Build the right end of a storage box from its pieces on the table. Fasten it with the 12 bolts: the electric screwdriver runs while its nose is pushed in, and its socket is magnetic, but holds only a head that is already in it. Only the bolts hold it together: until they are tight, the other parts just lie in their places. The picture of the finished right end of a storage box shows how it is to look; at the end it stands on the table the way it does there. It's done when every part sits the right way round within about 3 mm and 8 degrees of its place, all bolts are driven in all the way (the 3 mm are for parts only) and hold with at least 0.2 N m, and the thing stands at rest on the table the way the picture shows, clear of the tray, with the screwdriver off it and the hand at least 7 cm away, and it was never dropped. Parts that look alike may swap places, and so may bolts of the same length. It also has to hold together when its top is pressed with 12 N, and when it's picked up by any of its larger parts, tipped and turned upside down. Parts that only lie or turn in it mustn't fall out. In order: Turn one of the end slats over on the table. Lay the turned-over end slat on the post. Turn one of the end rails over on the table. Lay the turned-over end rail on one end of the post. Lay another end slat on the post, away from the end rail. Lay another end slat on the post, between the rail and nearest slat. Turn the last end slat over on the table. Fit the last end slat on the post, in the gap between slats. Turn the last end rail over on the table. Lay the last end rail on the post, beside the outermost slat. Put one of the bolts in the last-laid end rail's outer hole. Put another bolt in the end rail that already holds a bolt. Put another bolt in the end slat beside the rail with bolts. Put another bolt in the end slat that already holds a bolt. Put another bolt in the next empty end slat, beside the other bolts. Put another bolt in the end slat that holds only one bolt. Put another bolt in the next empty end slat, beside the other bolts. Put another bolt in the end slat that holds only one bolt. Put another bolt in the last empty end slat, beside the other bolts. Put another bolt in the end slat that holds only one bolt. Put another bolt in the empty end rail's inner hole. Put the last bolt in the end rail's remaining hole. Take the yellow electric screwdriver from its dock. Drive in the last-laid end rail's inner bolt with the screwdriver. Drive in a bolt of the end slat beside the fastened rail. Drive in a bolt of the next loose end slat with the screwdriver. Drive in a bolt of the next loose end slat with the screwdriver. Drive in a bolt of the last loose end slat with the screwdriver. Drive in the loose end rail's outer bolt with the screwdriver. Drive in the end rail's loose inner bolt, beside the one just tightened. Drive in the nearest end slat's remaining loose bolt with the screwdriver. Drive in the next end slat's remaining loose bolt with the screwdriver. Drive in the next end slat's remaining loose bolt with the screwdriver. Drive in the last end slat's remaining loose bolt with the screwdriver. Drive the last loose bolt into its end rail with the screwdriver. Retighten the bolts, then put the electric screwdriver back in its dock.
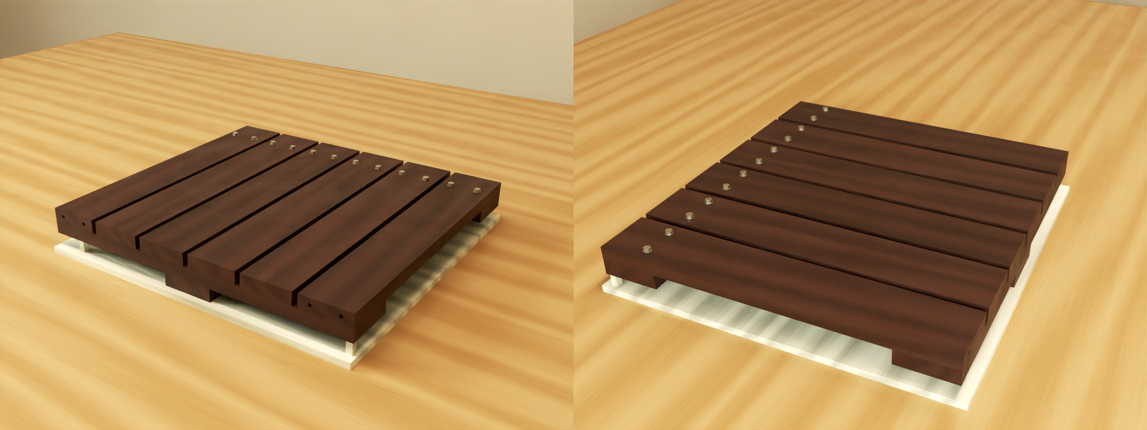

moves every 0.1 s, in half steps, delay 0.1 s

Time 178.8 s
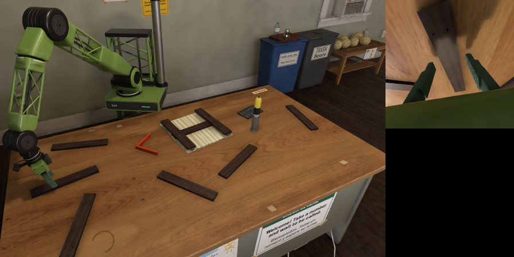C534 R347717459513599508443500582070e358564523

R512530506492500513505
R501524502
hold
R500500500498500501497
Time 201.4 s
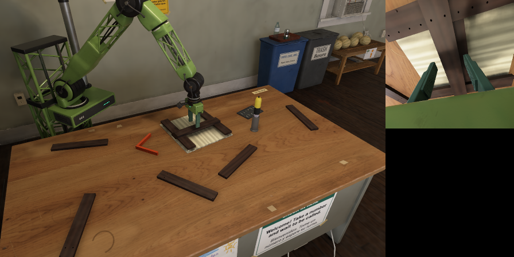C534 R500709559500600499446501584060e432554579

R529500489500530497505
R541498486500544497500
R549498483500552497503
R555498481500556497500
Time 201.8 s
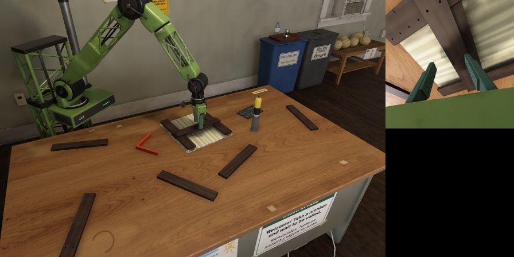C534 R507708557501600499470501595065e434556578

R555496478499556496500
R555496478499556496500
R555498478499558496503
R558498478499558496500
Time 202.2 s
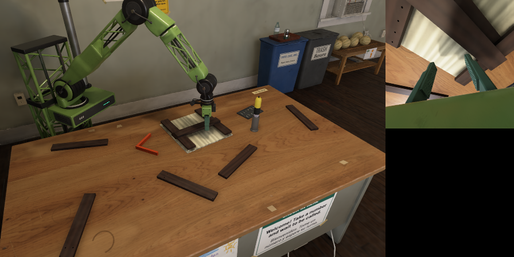C534 R519708552503600498513501599064e438561576

R558496478499558496500
R557498477498558494500
R557496477497556495503
R557496477498556497500
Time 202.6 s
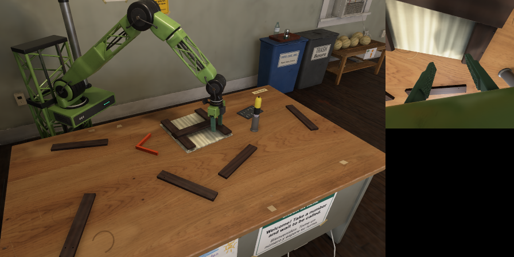C534 R531707547505600495555501584070e443568575

R557500477498558497500
R555500478498558497500
R555502478496558498503
R555500478496556498500
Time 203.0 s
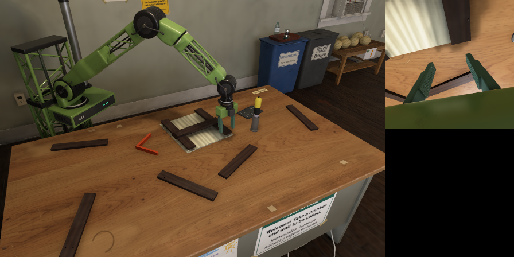C534 R544706542504600492585501552073e450576574

R555500478496556498500
R553500477494558499500
R554500479494558499503
R554498479496558498500
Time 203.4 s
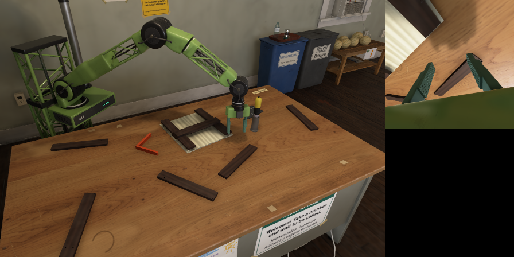C534 R556706538500599488599502511076e457587573

R553498477496558498500
R553498477496556501500
R552498480496554501503
R551500481496552501500
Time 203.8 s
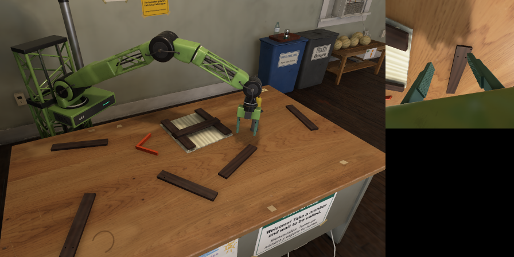C534 R568705533494599486595501467079e465603571

R543500484496546501500
R531502488498534501500
R519502492500522500500
hold
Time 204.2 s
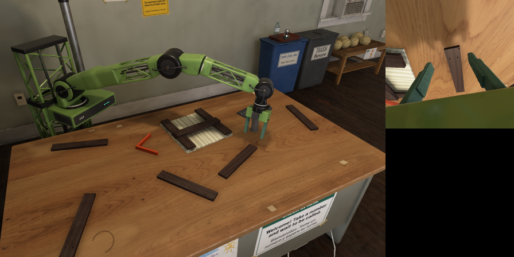C534 R576705530489599487580501440079e473623569

R502502499500502500504
hold
R500500500500500500496
hold
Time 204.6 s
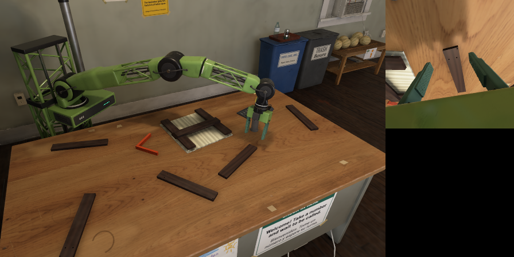C534 R577706530489599487578501438083e474627568

hold
hold
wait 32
R497506492495500503503
R488516479490500507503
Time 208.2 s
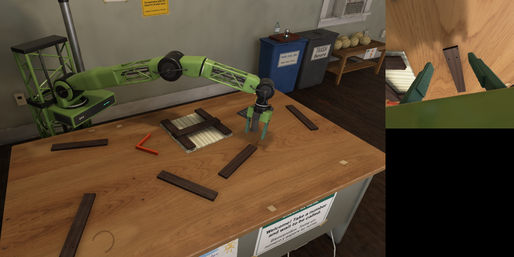C534 R577705530489599487578501438080e473626569

R479528466484500512495
R470536458480500517500
R473548462482502515500
R482552474487502509500
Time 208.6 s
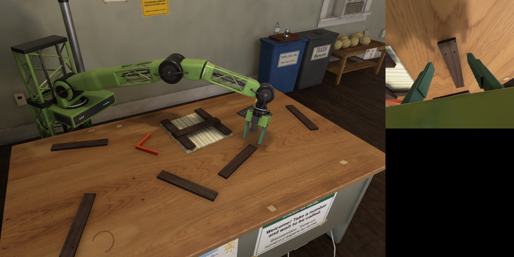C534 R572711523481595477578501438075e475631568

R491540487493500505500
R495532496
R499524498498500501503
R500508500500500500503
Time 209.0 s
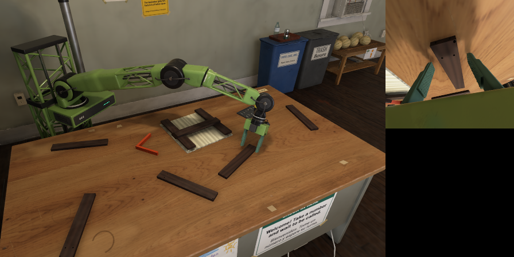C534 R570720520476593472578501437075e476636568

R501502502500500500495
hold
hold
hold
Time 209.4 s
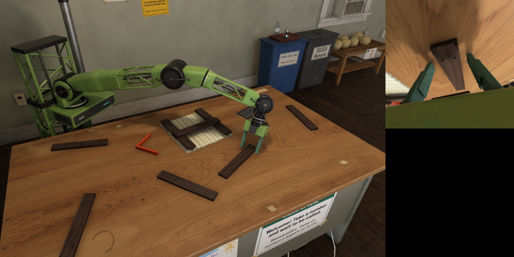C534 R570721520476593471578501437073e476637568

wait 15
R500504500500500500485
R502510499
R502514499500500500480
R501512502
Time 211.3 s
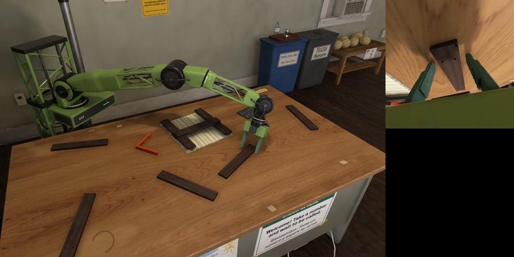C534 R570722520476593471578501437062e476638568

R501506502500500500460
R500504500500500500460
R500502500500500500490
R500502500500500500490
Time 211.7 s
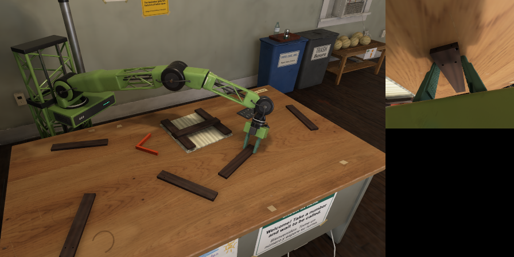C534 R570724520476593471578501437047e477639568

R499492498502500499490
R499472498505500497500
R499444498513500491500
R500420500522500482500
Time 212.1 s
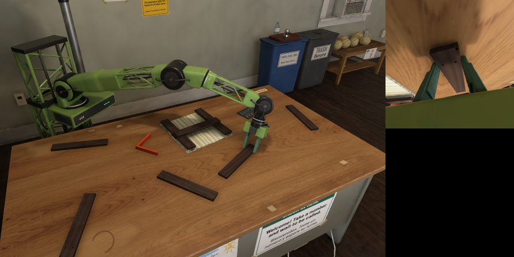C534 R570722520477593473578501437047e476636567

R499408498530500476500
R497400495533500474500
R494400492536500472500
R490402490539500468500
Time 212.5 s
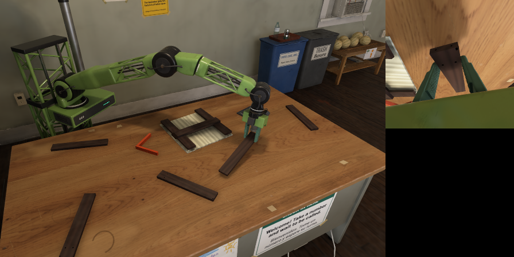C534 R570703519493599492578501437047e467616561

R487406489540500467500
R489410488541500468500
R487416485541500468500
R483424480543500467500
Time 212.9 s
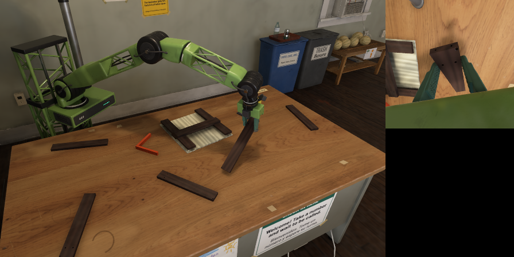C534 R568682517516596521578500437047e454596550

R481430477542500466500
R482438474540500467500
R479446473541500468500
R476456470543498467500
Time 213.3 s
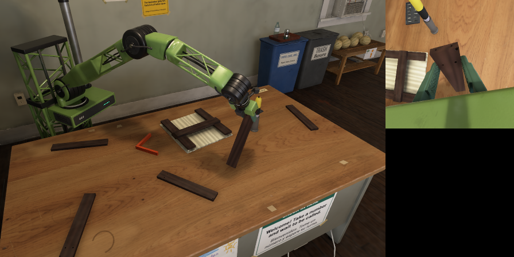C534 R564667512539579548578500437047e442588538

R475468468540500467500
R476482470537500469500
R480496475532500475500
R486512480523500484500
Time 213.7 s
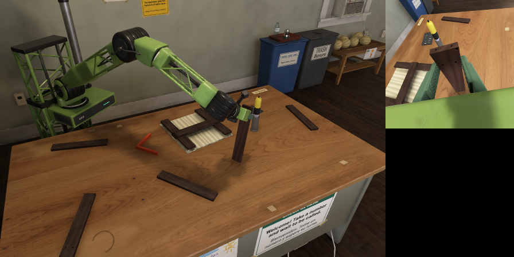C534 R559659506554550567578500437047e436588526

R491512491512500489500
R497506495
R499502498502498499500
hold
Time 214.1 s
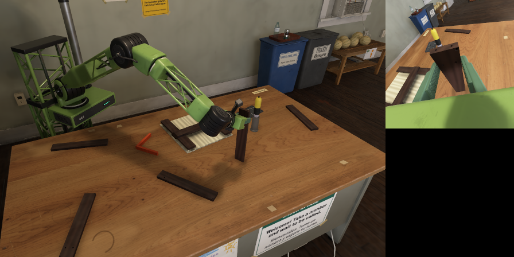C534 R557661503558538572578499437047e435592522

hold
hold
hold
hold
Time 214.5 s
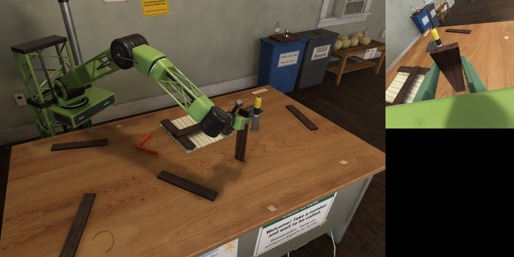C534 R557661503558538573578500438047e435593521

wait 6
R499502498
R499506498498502501500
R499508498
R498506501498500501500
R500508500
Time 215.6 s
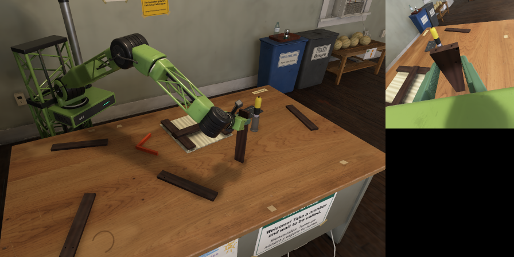C534 R556662503558538572578500437047e435592522

R501506502
R500500500
hold
R500500500
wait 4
R500500500500500500523
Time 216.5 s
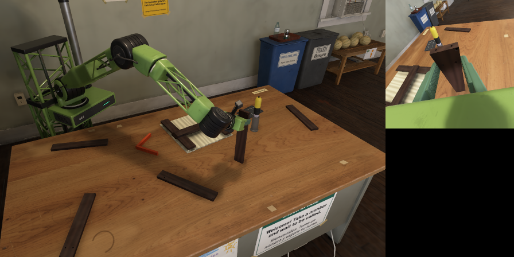C534 R556663503558539572578500437047e435593522

hold
hold
hold
R500500500498500501500
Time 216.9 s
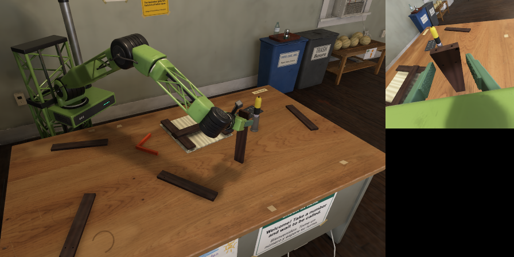C534 R556663503558539572578500437070e435593522

R501504502492500506500
R502508503483500514503
R502510503471500525500
R501512502463500531505
